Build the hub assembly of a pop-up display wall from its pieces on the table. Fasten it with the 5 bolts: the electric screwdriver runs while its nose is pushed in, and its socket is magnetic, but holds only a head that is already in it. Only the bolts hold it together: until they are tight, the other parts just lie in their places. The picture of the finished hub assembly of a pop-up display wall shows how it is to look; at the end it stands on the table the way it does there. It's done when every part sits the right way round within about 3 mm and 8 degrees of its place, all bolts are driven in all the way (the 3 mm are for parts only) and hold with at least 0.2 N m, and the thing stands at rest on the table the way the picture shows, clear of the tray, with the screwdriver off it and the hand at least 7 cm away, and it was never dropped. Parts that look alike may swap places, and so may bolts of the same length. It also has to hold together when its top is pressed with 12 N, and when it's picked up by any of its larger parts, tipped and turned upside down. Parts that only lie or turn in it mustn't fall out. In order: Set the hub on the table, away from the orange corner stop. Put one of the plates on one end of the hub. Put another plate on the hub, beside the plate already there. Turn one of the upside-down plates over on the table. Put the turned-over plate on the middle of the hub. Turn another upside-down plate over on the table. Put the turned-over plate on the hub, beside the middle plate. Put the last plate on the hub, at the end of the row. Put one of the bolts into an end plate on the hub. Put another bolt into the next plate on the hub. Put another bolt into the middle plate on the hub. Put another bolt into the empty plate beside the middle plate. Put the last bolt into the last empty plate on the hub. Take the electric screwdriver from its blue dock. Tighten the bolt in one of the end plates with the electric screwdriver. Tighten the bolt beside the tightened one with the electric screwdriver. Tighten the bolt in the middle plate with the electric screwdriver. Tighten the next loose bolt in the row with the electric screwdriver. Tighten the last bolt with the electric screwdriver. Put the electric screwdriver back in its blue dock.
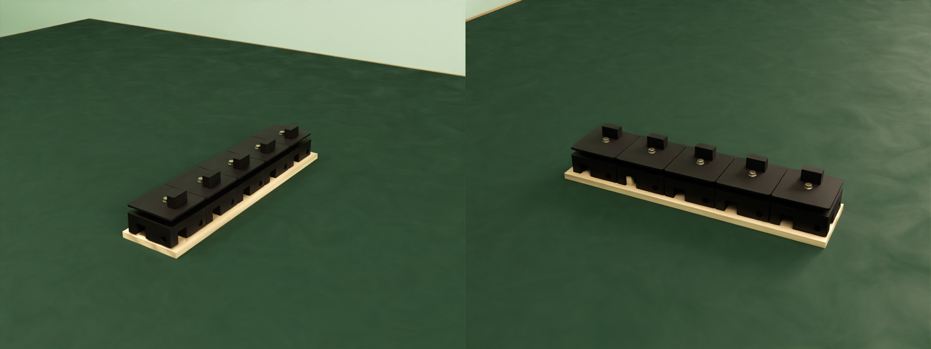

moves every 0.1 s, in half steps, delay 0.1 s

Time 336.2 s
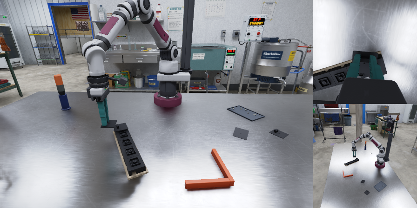C523 R454574376502600501499499600017

R547500484500464498500
R545502484500464498500
R538506485500466498500
R532512490498472500500
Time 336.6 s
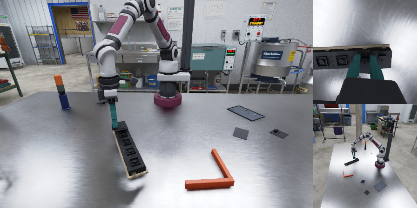C523 R464574372501600502472499596017

R517522494498484500500
R505528497
R500520498
R500508500500500500500
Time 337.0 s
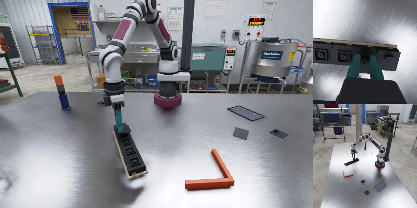C523 R467579371502600501462499593017

hold
hold
R500500500
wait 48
R500506500
R498514500
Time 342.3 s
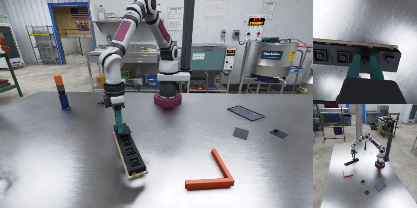C523 R467579371501600501462499593017

R498516502
R498510502
R500506502
R500504502
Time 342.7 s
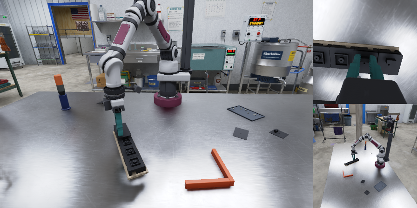C523 R466582371502600501462499593017

R500504502
R500504502
hold
hold
hold
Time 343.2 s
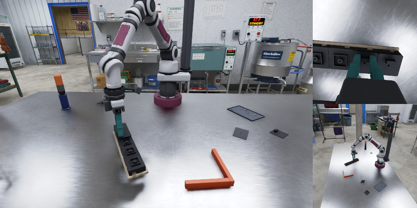C523 R466583371501600501462499593017

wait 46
R500502502500500500515
R500502502500500500509
hold
hold
hold
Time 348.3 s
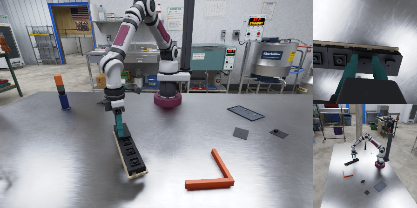C523 R466583372501600501462499593026

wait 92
R504488501
R508472501500500500538
R532466502500496502500
R564468507498492502500
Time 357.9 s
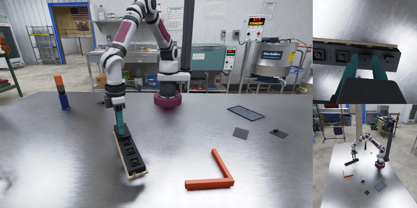C523 R469578372501600501461499592030

R587472510497488504500
R602476510497488504500
R610478511497486504500
R609480513495486503500
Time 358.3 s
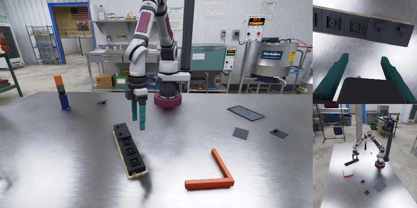C523 R487573373497600499454500589064

R609484513495486503500
R610488509498486502500
R611490511498486502500
R611490513496486501500
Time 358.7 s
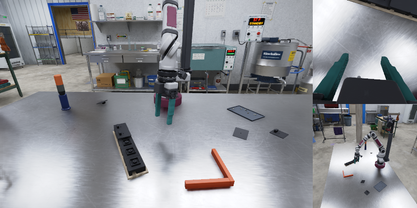C523 R513570376493600495444500583064

R611490513496486501500
R611494511498486502500
R611498511497486504500
R613500514495486503500
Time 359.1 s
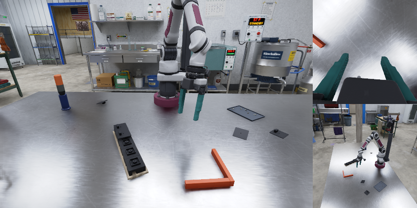C523 R533568377490599491437500578064

R613502516496486501500
R611506515498486502500
R611508511496486501500
R611508511496486501500
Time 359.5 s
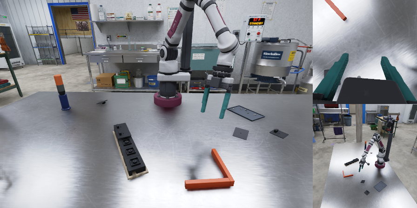C523 R557569380487598487430500571064

R611510511496486501500
R611512513496486501500
R601520512498486502500
R586530508498488502500
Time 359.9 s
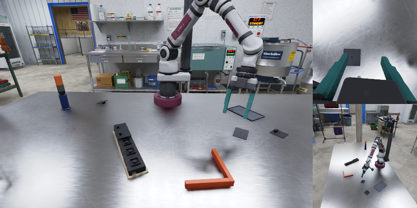C523 R580571382485597482423500564064

R558536506498492500500
R526536502
R508526499
R502512500
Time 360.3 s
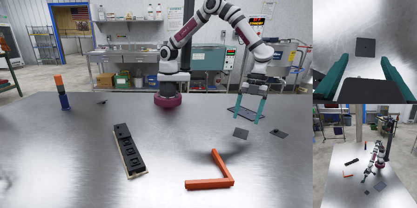C523 R590578383485597480420499560064

hold
hold
hold
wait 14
R500502500495500503500
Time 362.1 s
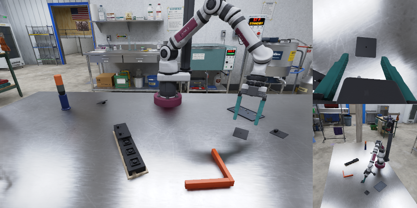C523 R590579383485597480420500560064

R500506500491500507500
R500510502484500510500
R501514506480498513500
R501516506477498517500
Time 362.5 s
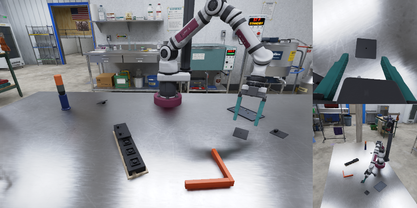C523 R590580383481595474420500560064

R501516504475500519500
R501514504473500517500
R501514506473500517500
R503514506475500517500
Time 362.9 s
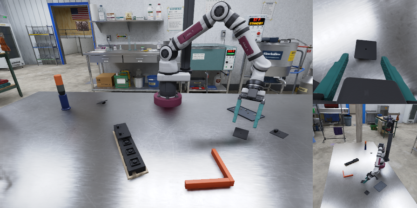C523 R591583384470585458420501559064

R503514505478500515500
R500516500482498512500
R495520493489498509500
R492520487
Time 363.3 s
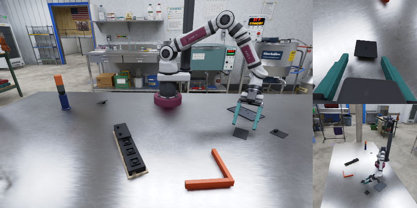C523 R591587385460572444419501559064

R490520486498500502500
R491514491
R497506495
hold
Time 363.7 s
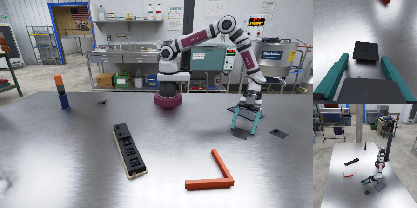C523 R590590383459571442419501559064

R500500500500500500497
hold
hold
R500500500500500500497
hold
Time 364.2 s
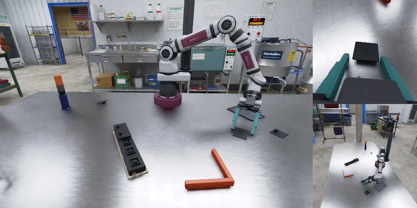C523 R590590383459571442419501559059

R500500500500500500497
hold
R500500500500500500497
hold
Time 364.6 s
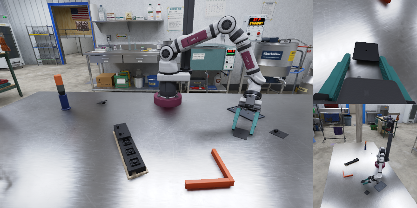C523 R590590383459571442419501559056

R500500500500500500497
hold
R500500500500500500497
hold
hold
R500500500500500500496
R500500500500500500508
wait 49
R500488500
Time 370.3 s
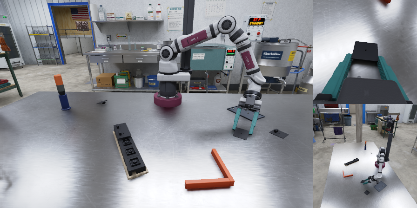C523 R590590383459571442419501559050

R498470500502500498500
R490452499507500495500
R476438501513500492500
R463446503520500489500
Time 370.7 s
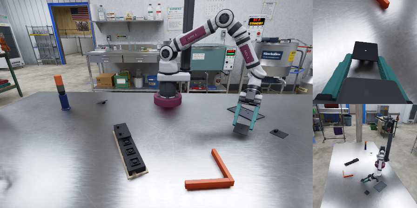C523 R588583382462574445419502558050

R451470503527502483500
R445488502531502480500
R443492502533500480500
R443494504533500480500
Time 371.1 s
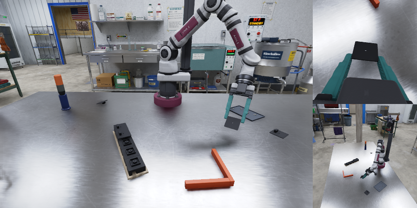C523 R577577383473588461419501558050

R445496504533502480500
R445496504531502480500
R443496506531500480500
R443496506533500480500
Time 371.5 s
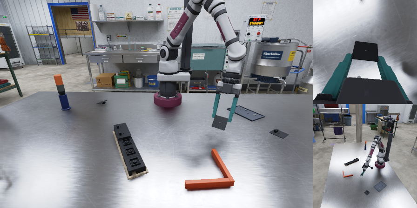C523 R563576385490599487419499559050

R445496506533500480500
R447498505531500478500
R447500505531498478500
R449502505531498478500
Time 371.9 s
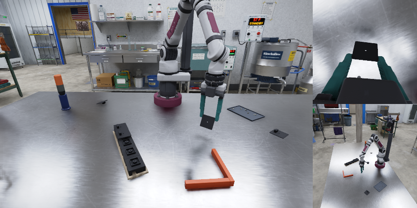C523 R553576386505600508419499559050

R449502505531498480500
R447502507533498480500
R447500507533498480500
R447500507531500480500
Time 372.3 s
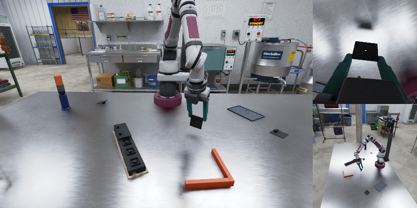C523 R541576387521593531419499558050

R445502506531500480500
R443504504531498480500
R443506504531498480500
R443504504531500480500
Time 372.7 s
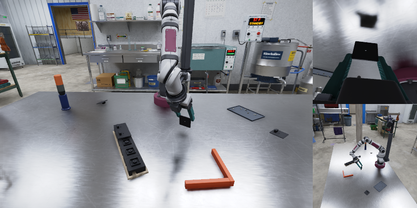C523 R529576388535578551418499558050

R445504504531500480500
R453508504529498482500
R463514503522498485500
R476524501513498492500
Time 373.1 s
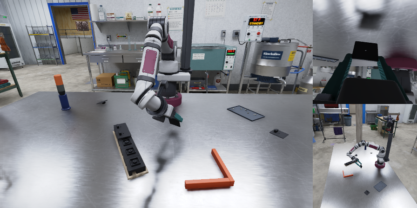C523 R518578388546559566418499558050

R490532501
R493532495502500500500
R490526484
R486526482
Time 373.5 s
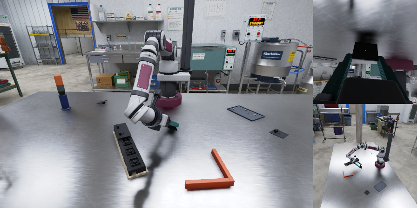C523 R515584388547555569418498557051

R488528484
R492528487
R495524491
R499516494
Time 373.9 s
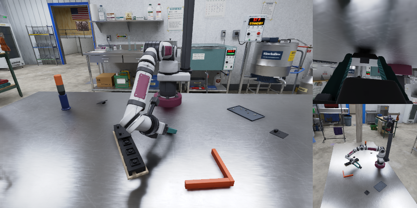C523 R513589384547555569418498557051

hold
hold
hold
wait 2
R500500500500500500514
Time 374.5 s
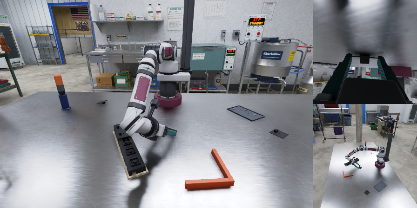C523 R513591384547555569418498557050

R500500500500500500510
hold
hold
hold
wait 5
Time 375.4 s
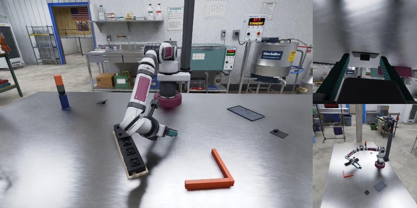C523 R513591384547555569418498557060

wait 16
R500490500
R502474500498500502497
R502470500491500505508
R500476500482500512500
R500486500475500517497
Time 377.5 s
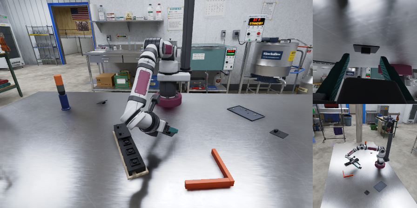C523 R513586384545560566418499558058

R500494500473498518500
R498498498471500518500
R498498498471500520497
R498498498471500520500
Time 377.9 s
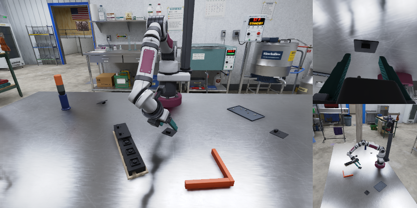C523 R513585384536578552418499558053

R498496498471500520497
R498496498469500520500
R498496498469498520497
R498496498471498518500
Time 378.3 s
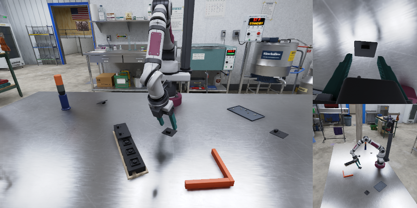C523 R513584384525590536418500558050

R498496498475500517497
R498498498480500513500
R500498498486500510497
R500498498493500507500
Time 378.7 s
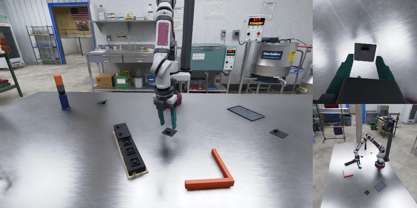C523 R513583384513598518418500557044

R500500500498500502497
R500500500500500500500
R500500500500500500497
hold
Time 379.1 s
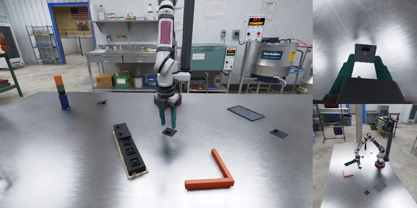C523 R513583383510598515418500557035

R500500500500500500497
hold
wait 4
R500500500500500500503
hold
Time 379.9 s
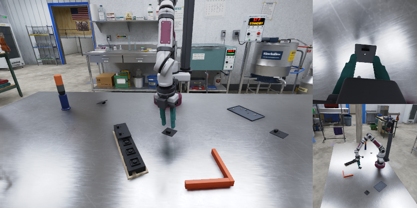C523 R513583383510598514418500557032

hold
R500500500500500500497
hold
R500502500500500500496
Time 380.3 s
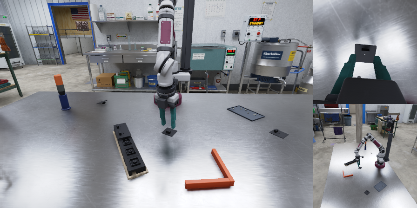C523 R513583383510598514418500557032

R500510502
R498518502
R498526500
R500528500
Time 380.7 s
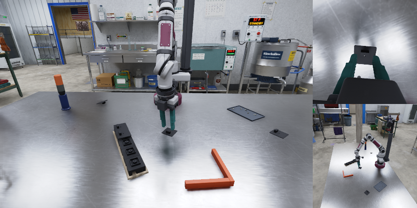C523 R513586384510598515418500557031

R500524500
R500516500
R500508500
hold
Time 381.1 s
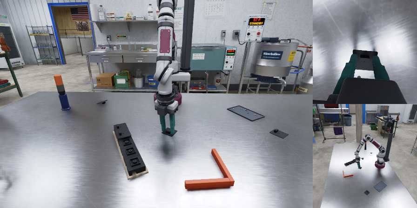C523 R513590384510598515418500557031

hold
R500500500502500500496
hold
R500500500500500500496
R500500500500500500496
